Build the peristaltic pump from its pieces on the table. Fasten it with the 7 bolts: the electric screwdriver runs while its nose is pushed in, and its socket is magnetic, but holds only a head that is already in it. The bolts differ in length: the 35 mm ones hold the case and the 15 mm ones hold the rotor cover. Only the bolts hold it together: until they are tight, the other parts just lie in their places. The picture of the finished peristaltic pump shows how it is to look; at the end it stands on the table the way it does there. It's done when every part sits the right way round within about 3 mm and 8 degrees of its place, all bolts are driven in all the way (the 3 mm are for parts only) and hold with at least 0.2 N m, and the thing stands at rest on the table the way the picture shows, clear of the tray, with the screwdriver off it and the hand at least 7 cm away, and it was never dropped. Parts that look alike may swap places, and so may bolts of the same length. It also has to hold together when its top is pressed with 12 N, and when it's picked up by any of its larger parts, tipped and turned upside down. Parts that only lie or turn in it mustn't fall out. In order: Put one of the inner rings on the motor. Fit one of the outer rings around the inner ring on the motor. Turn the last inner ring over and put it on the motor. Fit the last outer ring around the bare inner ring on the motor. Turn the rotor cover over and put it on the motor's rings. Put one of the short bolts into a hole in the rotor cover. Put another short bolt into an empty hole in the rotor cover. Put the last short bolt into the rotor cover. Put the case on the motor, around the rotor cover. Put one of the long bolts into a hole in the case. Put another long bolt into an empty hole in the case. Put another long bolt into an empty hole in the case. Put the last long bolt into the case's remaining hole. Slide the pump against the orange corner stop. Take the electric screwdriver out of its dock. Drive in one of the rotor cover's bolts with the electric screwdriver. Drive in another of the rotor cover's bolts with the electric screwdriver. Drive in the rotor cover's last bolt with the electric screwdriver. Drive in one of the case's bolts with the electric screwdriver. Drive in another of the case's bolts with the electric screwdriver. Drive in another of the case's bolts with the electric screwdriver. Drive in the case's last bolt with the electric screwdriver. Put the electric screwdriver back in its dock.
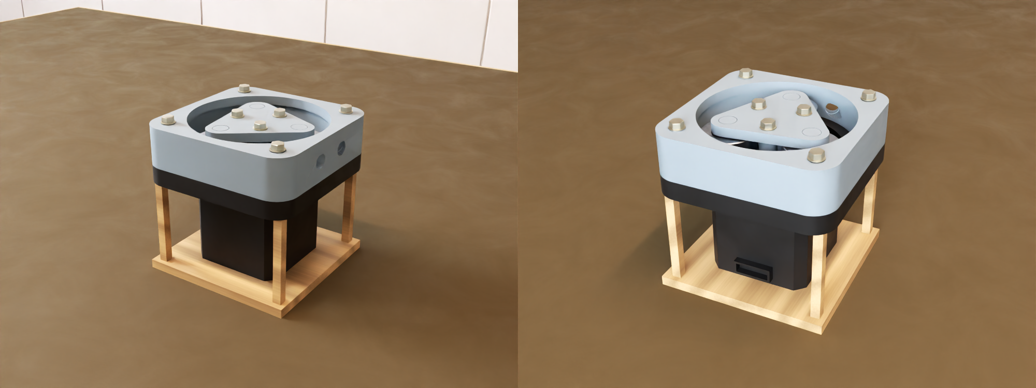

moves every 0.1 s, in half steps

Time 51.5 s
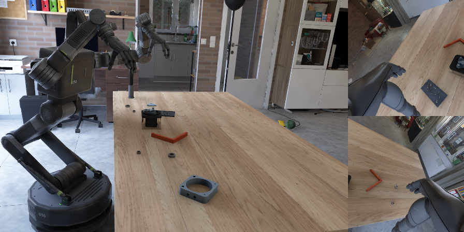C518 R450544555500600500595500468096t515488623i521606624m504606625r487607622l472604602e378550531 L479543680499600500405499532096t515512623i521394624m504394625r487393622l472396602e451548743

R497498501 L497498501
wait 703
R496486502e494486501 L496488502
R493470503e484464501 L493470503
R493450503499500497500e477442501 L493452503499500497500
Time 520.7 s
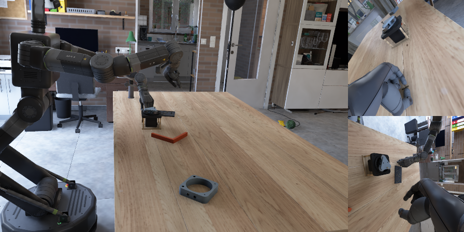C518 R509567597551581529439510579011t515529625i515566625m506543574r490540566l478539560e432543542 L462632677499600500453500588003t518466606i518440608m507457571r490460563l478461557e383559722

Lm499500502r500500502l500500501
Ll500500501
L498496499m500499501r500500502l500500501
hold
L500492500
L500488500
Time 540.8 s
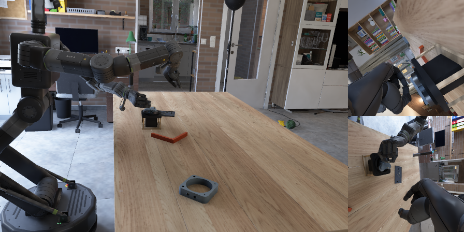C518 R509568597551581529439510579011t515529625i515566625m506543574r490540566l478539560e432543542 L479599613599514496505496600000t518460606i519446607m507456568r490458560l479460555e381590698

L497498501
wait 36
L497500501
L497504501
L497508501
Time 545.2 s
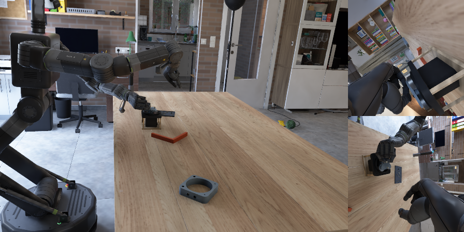C518 R509568597551581529439510579011t515529625i515566625m506543574r490540566l478539560e432543542 L478602613599515496505496600000t518460606i519446607m507456568r490458560l479460555e380591697

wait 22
L499500502
L500500500
L500500500
hold
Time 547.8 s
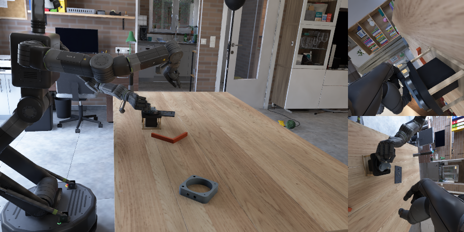C518 R509568597551581529439510579011t515529625i515566625m506543574r490540566l478539560e432543542 L479603613599515496505496600000t518460606i519446607m507456568r490458560l479460555e380592696

hold
L497498501
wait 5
L499498502
L499502502
hold
hold
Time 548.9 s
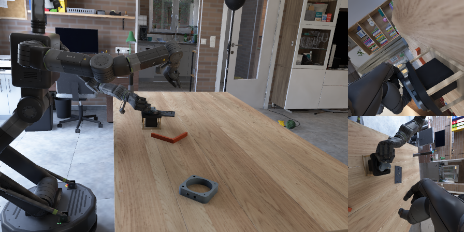C518 R509568597551581529439510579011t515529625i515566625m506543574r490540566l478539560e432543542 L479603613599515496505496600000t518460606i519446607m507456568r490458560l479460555e380592696

hold
L497500501
hold
hold
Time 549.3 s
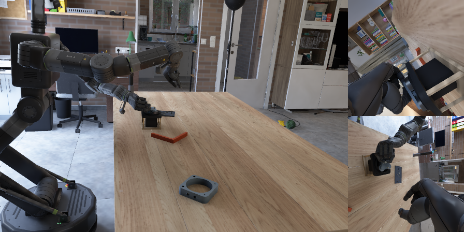C518 R509568597551581529439510579011t515529625i515566625m506543574r490540566l478539560e432543542 L479603613599514496505496600000t518460606i519446607m507456568r490458560l479460555e380592696

hold
hold
hold
hold
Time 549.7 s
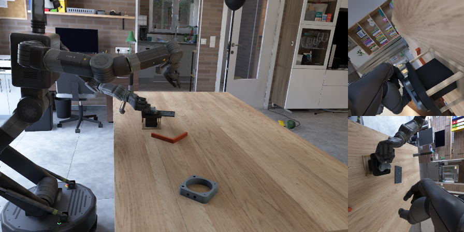C518 R509568597551581529439510579011t515529625i515566625m506543574r490540566l478539560e432543542 L479603613599515496505496600000t518460606i519446607m507456568r490458560l479460555e380592696

Lt501499499
hold
hold
hold
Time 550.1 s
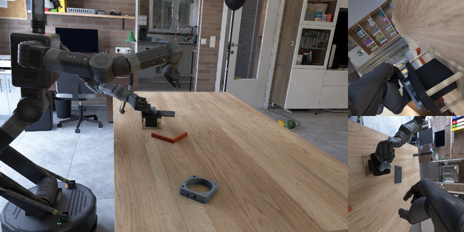C518 R509568597551581529439510579011t515529625i515566625m506543574r490540566l478539560e432543542 L479603613599515496505496600000t518460605i519446607m507456568r490458560l479460555e380592696

Lt500499500
hold
hold
hold
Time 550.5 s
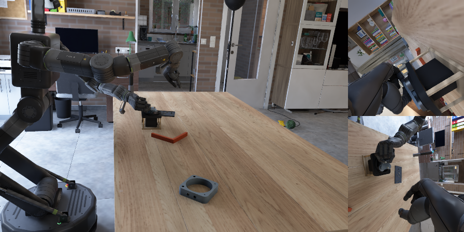C518 R509568597551581529439510579011t515529625i515566625m506543574r490540566l478539560e432543542 L479603613599515496505496600000t518460606i519446607m507456568r490458560l479460555e380592696

hold
hold
hold
hold
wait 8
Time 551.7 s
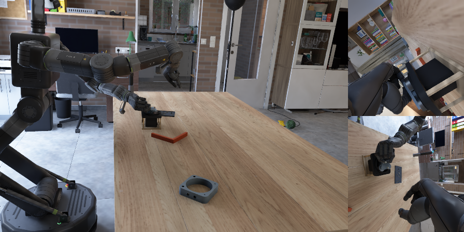C518 R509568597551581529439510579011t515529625i515566625m506543574r490540566l478539560e432543542 L479603613599515496505496600000t518460606i519446607m507456568r490458560l479460555e380592696

hold
hold
hold
hold
